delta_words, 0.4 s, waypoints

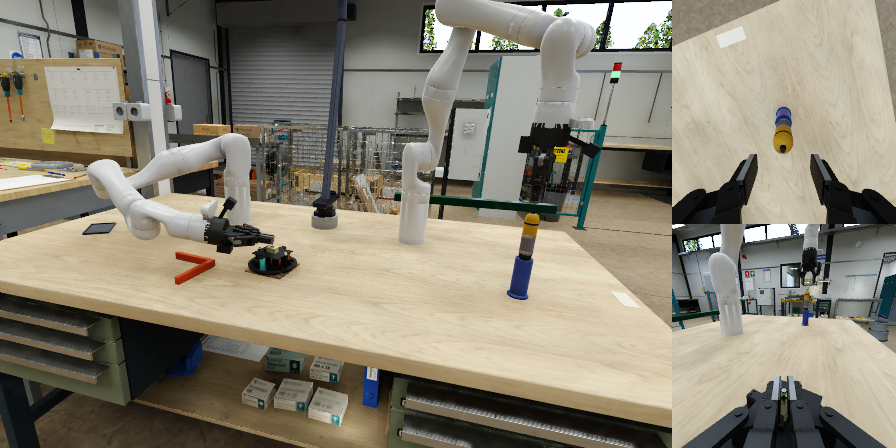R -180 323 921, 99 14 3, 3 0 -100, 6. L 458 151 804, 0 100 0, -57 0 -82, 56. Camera 410, 1 29 96, 100 -3 0

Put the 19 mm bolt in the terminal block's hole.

R down 4 close 5 L down 1
